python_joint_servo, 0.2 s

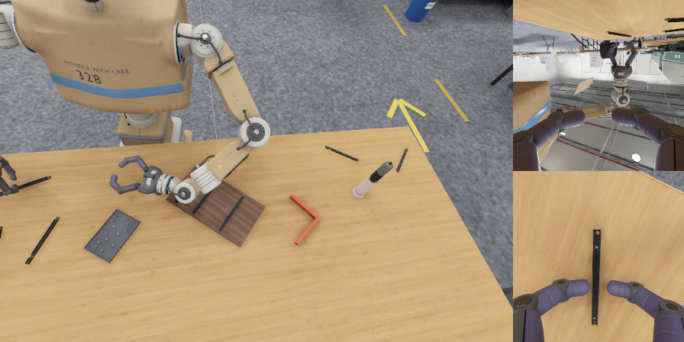R joints 107 49 -124 117 -65 -2 -54, 337 -335 784, 0 0 -100, -88 -47 0, 18, tips 0 -18 130, 0 17 131. L joints 59 37 -87 89 -16 49 -43, 333 11 895, -26 -97 0, 97 -26 0, 28, tips 0 22 130, 0 -22 130. Torso joints 426. Base. Camera 735 352 1637, -49 12 -86, 2 99 12
right.servo_j([1.872, 0.861, -2.172, 2.041, -1.133, -0.032, -0.941])
right.gripper.move(0.018)
right.move_thumb(0.000, -0.018, 0.130)
right.move_index(0.000, 0.017, 0.131)
left.servo_j([1.030, 0.643, -1.515, 1.558, -0.279, 0.863, -0.743])
left.gripper.move(0.028)
left.move_thumb(0.000, 0.022, 0.130)
left.move_index(0.000, -0.022, 0.130)
torso.move(0.426)
base.move(0.000, 0.000, 0.000)

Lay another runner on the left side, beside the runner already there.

right.servo_j([1.826, 0.839, -2.176, 2.019, -1.104, -0.062, -0.950])
